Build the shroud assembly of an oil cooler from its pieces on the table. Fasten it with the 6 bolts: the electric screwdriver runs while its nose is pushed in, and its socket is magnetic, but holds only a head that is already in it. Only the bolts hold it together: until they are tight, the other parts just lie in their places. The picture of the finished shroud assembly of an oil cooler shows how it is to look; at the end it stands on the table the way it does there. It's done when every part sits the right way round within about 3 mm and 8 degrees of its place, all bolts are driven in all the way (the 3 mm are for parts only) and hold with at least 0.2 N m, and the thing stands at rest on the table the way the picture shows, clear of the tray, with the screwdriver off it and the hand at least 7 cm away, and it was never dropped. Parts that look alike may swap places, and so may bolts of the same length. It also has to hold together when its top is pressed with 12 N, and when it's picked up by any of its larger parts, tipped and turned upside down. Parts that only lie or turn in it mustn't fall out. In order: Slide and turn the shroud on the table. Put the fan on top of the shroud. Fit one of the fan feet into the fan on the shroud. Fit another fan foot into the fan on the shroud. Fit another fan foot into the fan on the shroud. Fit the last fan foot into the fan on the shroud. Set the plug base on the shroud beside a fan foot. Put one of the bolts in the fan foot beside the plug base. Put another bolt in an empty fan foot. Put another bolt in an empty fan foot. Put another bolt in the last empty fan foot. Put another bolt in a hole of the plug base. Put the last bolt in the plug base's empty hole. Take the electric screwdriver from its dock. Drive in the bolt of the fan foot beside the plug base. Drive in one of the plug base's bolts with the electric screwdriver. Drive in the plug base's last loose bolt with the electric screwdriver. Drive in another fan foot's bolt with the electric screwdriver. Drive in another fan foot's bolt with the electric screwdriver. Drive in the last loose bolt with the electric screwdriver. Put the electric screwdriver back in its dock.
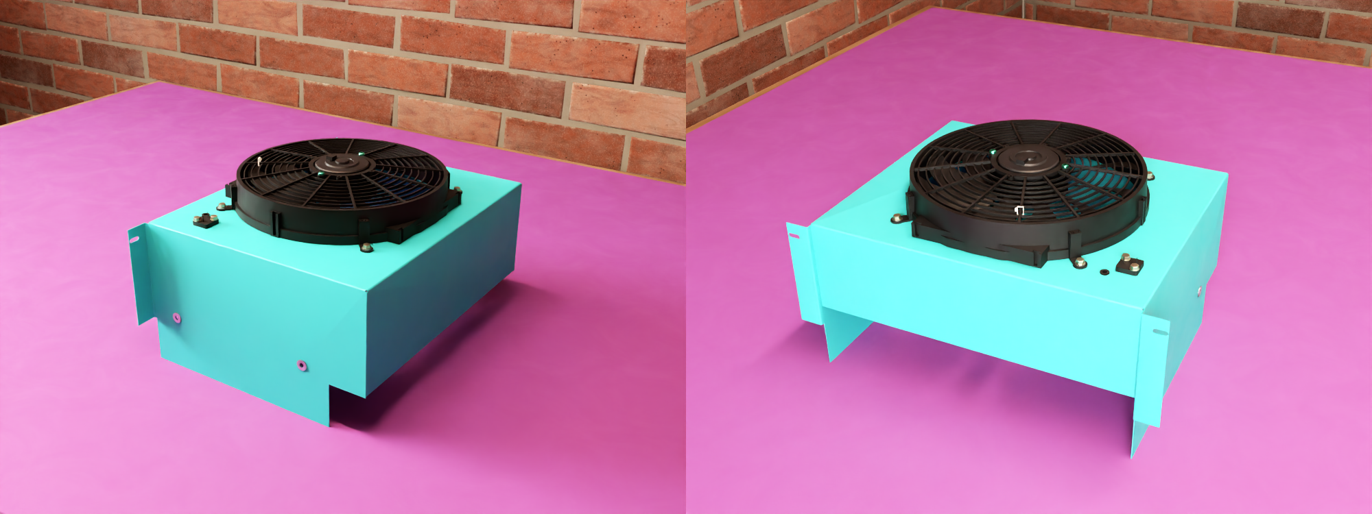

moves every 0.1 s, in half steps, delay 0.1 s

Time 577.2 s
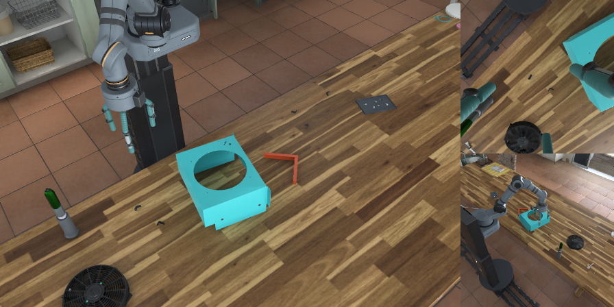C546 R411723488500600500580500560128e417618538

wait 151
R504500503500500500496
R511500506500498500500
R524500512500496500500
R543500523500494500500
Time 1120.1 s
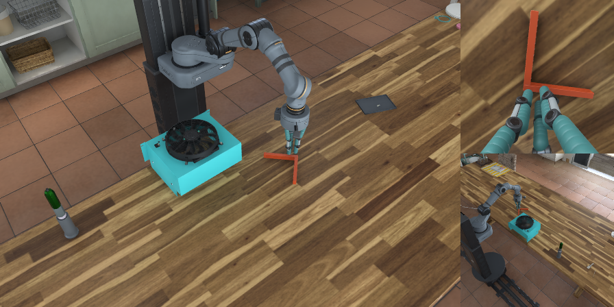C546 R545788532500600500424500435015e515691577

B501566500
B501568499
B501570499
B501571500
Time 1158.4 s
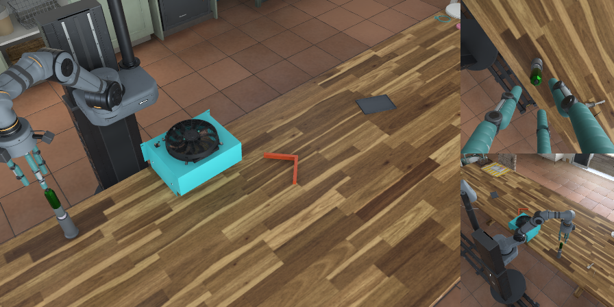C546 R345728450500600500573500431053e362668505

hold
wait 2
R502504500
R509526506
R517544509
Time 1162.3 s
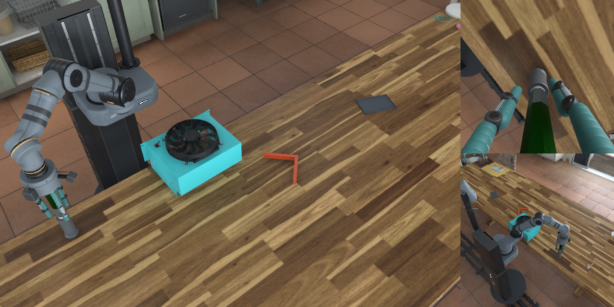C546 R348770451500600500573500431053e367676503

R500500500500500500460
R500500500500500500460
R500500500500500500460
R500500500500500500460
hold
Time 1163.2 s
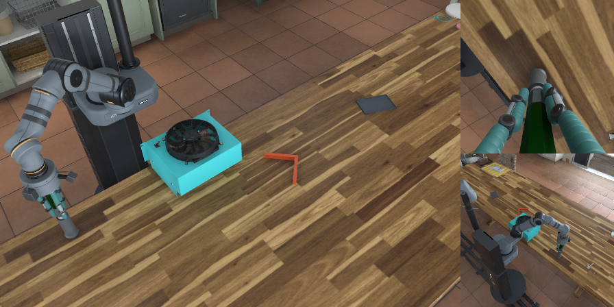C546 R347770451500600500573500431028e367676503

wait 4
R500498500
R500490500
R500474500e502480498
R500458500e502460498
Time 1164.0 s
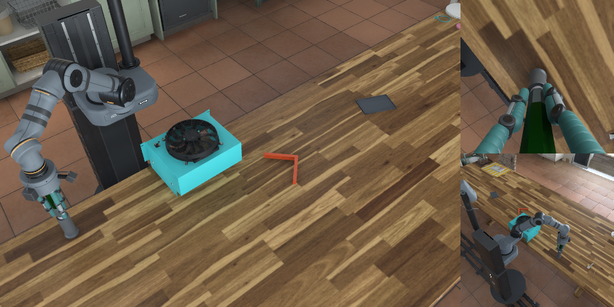C546 R348769451500600500573500431028e367675503

R500446500e502446498
R498442502e500442498
R500436500e502436498
R500436500e503434496
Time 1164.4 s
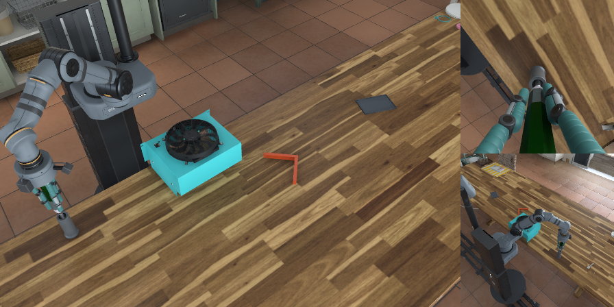C546 R348758451500600500573501431028e367665503

R500438500e505436495
R500446500e505442493
R500456502e507450493
R500468502e510462491
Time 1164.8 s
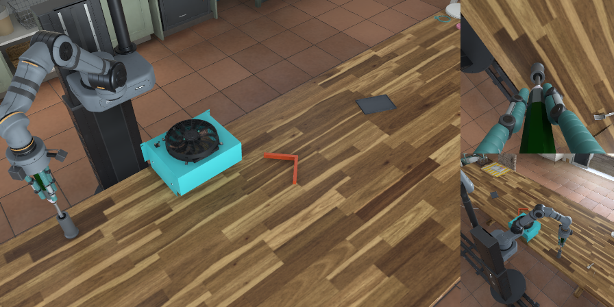C546 R348745451499600500573501431028e366652504

R498482500e509478493
hold
hold
hold
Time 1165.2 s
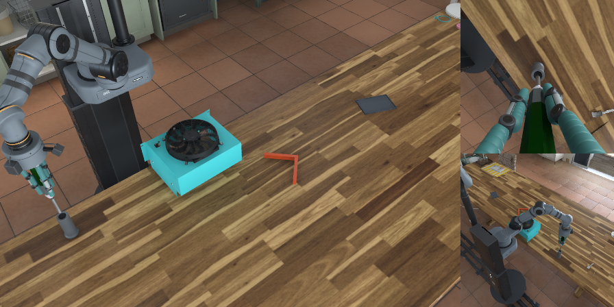C546 R347741451500600500573500431028e367648503

hold
hold
hold
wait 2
R503490505500498500500
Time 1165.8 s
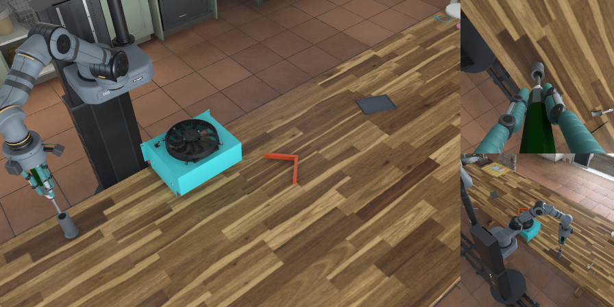C546 R347741451500600500573500431028e367648503

R509480508500496500500
R514458512500492500500
R519438519500488500500
R526422527502484500500
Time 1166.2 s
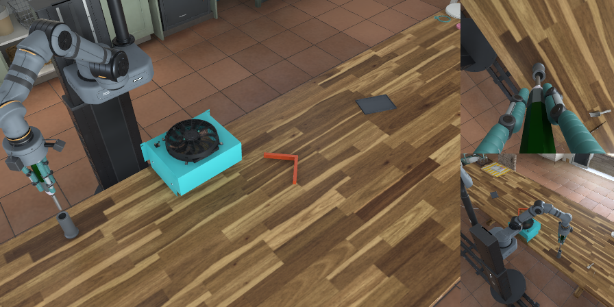C546 R349736453500600500575500434028e369645506

R532412529502480500500
R540418539500478500500
R549434550502478498500
R561456563502478498500
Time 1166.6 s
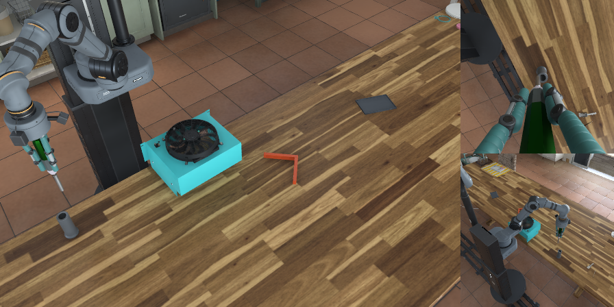C546 R356719459499600499584500445028e374637516

R570478568502478500500
R573492573502478500500
R575496573502480500500
R576498571502480500500
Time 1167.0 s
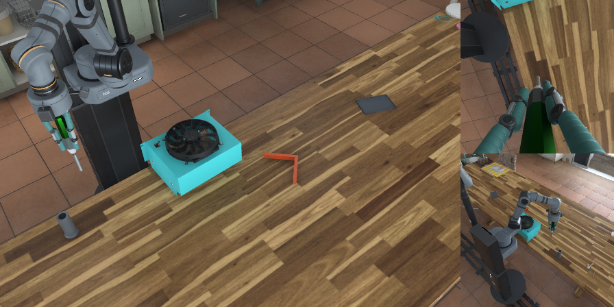C546 R370713474499600499592500460028e384631531

R577498573502480500500
R577498573502480498500
R574498571502480498500
R572496570502480498500
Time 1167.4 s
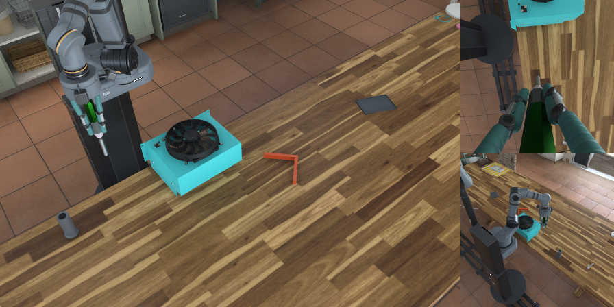C546 R387713489499600499597501474028e393628548

R574496571502480500500
R573498573502480500500
R569500574502478500500
R565508571502478498500
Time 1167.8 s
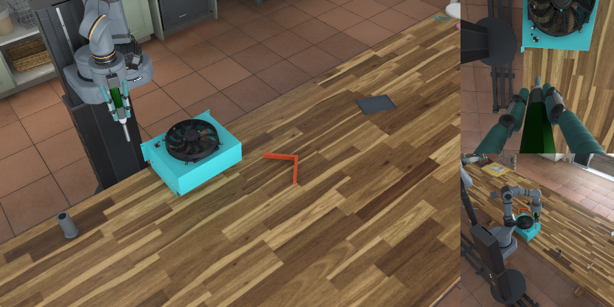C546 R403713505499600499599501490028e397627563

R566522569500480498500
R561542563500480498500e514500537
R556556554500480498500
R539554535500488500500
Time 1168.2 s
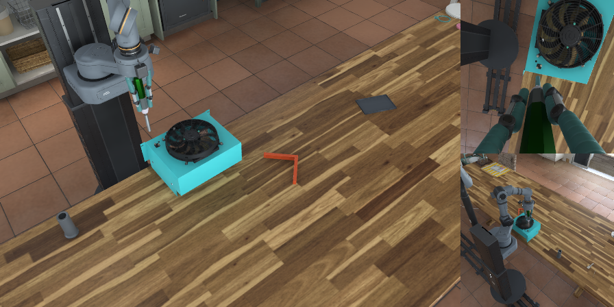C546 R417718520499600499600501506028e399627574

R518542515500496500500
R504528503
R500518500
R500508500
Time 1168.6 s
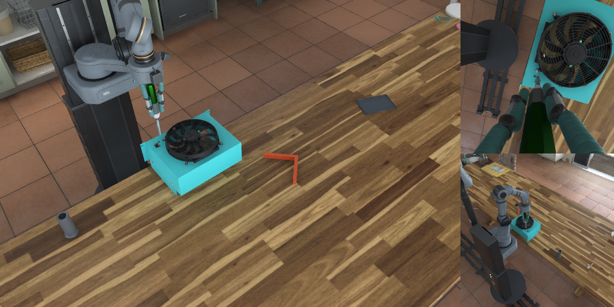C546 R423728525499600499599501512028e402627573

hold
hold
hold
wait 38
R500498500500502500500
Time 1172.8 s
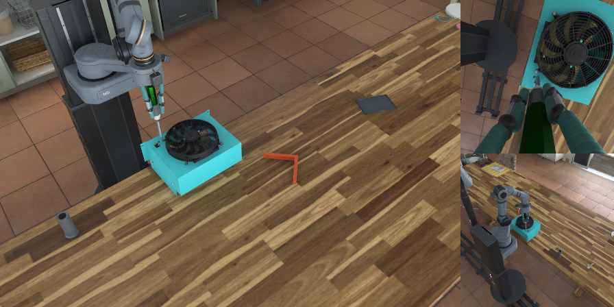C546 R423729525499600499599501511028e402627572

R500500502500508500500
R500502502500518500500
R501504504500530498500
R501506506500540498500
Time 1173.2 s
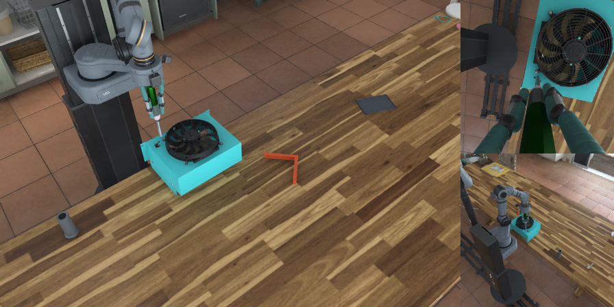C546 R423730525500600499600500501028e402627572

R503508507500548500500
R503508507500548500500
R503508507498546500500
R501508506498532500500
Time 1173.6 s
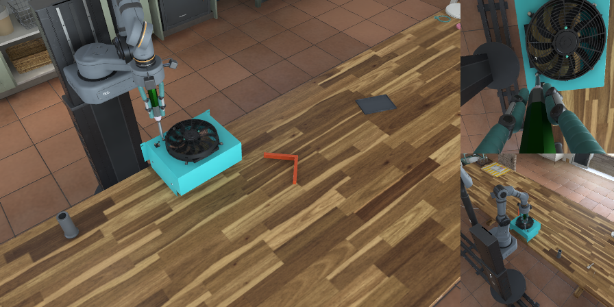C546 R423732526500600500594500467028e403627573

R501508504
R500506500
hold
R500500500
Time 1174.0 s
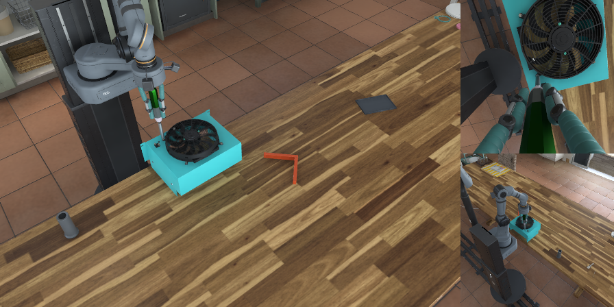C546 R423734527500600499591500458028e404627573

hold
hold
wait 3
R498500500
R500502500
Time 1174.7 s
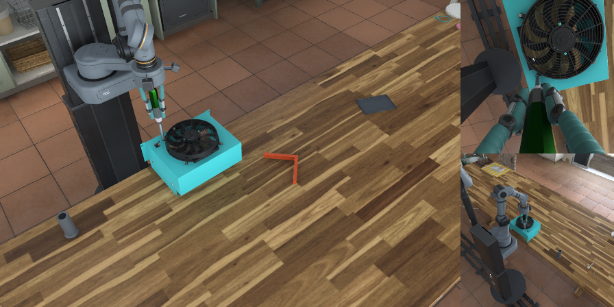C546 R423734527500600499591499458028e404627573

R500502500
R500502500
hold
R500498500
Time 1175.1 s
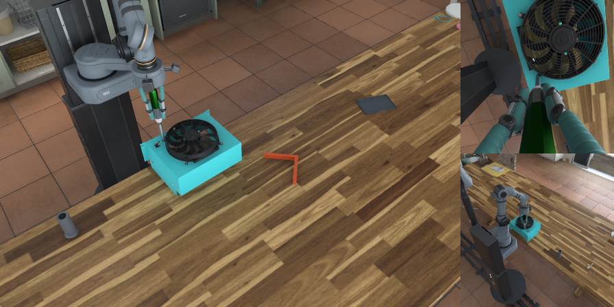C546 R423735527500600499591500458028e404627572

hold
hold
hold
hold
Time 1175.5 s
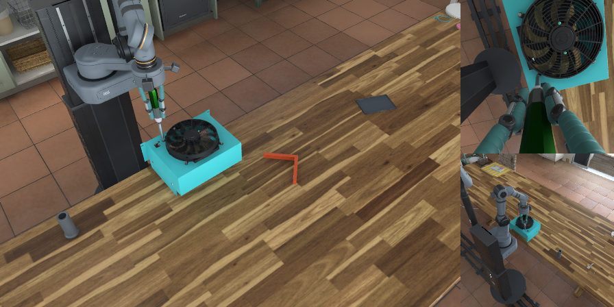C546 R423734527500600499591499458028e404627573

hold
hold
R502502502
R501500504
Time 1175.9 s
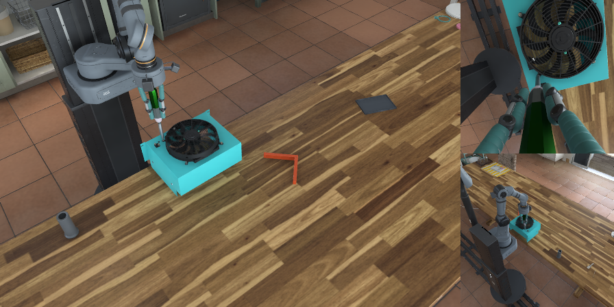C546 R423734527500600499591499458028e404627573

hold
R501502506
hold
R500500502
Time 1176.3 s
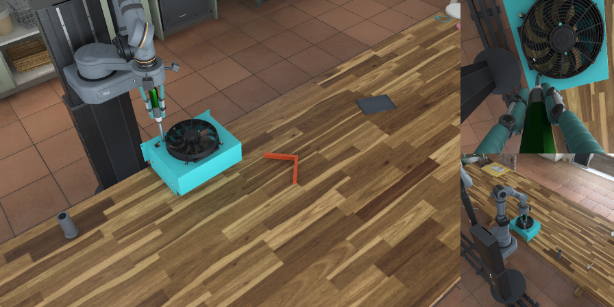C546 R423734528500600498591499458028e404627574

R499498496
R499500494
hold
R498500500
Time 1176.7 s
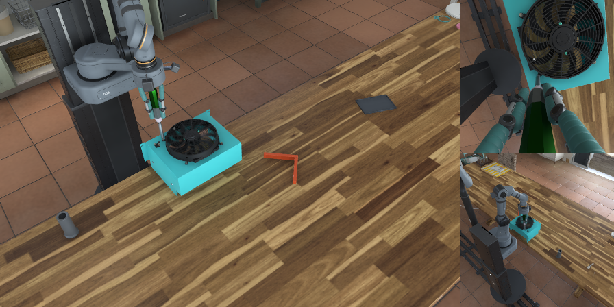C546 R423734527500600499591500458028e404627573

R498500502500488500500
R497500504500472500500
R497500504500464500500
R497500504500464500500
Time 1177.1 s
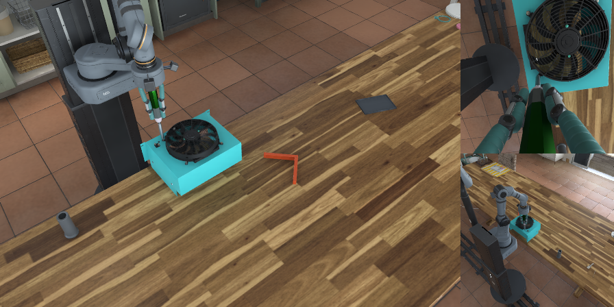C546 R423735528500600499596499471028e403627573

R498500502502464500500
R498500498502464502500
R499500496500464502500
R498500498500464500500
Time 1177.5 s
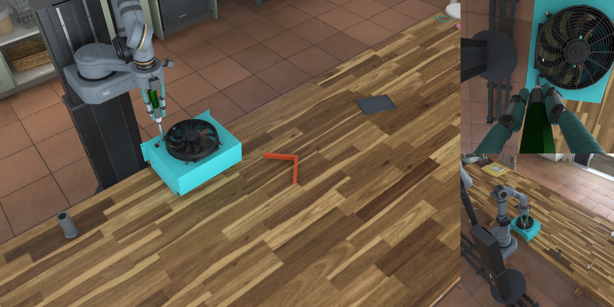C546 R423735528500600499600500498028e403627572

R498500500500464500500
R498500500500464500500
R498500500500464500500
R498500502500464502500
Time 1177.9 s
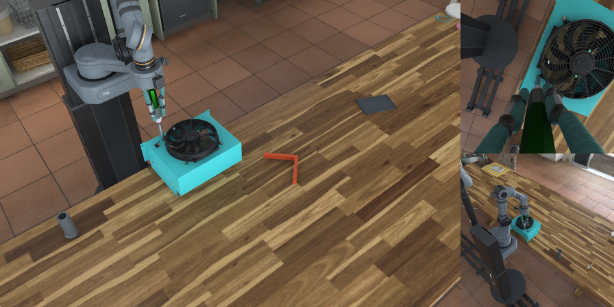C546 R422735527501600499597499526028e402627572

R500500502500464502500
R500500500500464502500
R498500500502464500500
R498500498502466500500
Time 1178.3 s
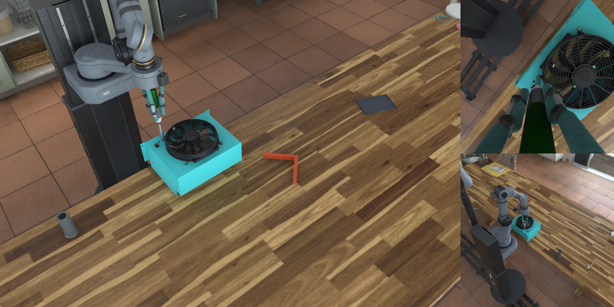C546 R422735528500600499586500552028e401627571

R500500500502478500500
R502500500
R504500501
R504500501
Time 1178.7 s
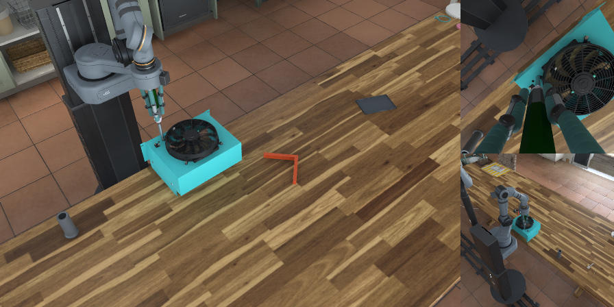C546 R423735527500600500578500563028e401627570

R504500499
R502500498498500500500
hold
hold
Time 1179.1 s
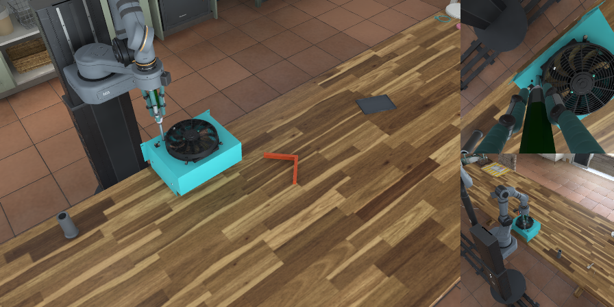C546 R423735527500600500578500563028e402627570

R500500500
hold
hold
hold
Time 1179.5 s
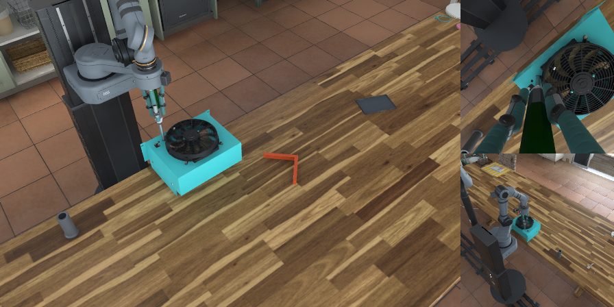C546 R423735527500600500578500563028e402627570

hold
hold
hold
R500502500
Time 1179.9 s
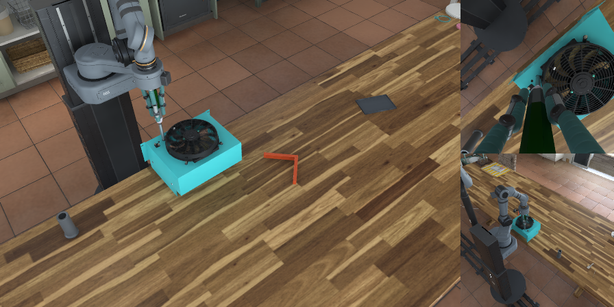C546 R423735527500600500578500563028e402627570

R500504500
hold
R502504500
hold
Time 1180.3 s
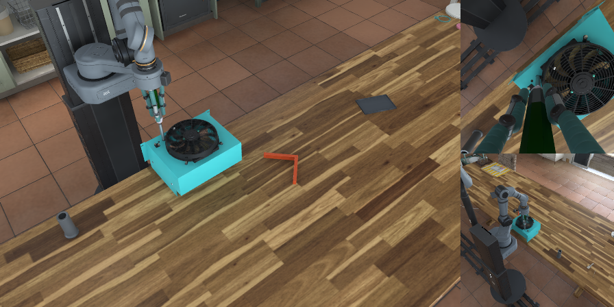C546 R423736527500600499578500563028e402627570

R500504500
hold
R500504502
hold
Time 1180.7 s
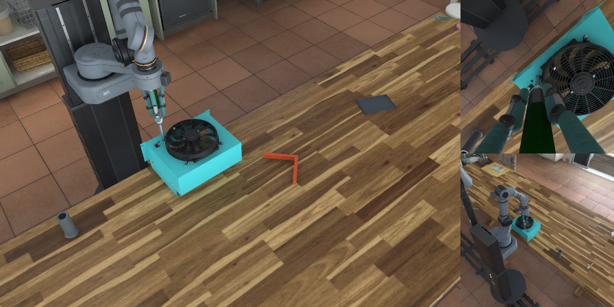C546 R423736527500600499578500563028e402627570

R502506500
hold
R500504500
hold
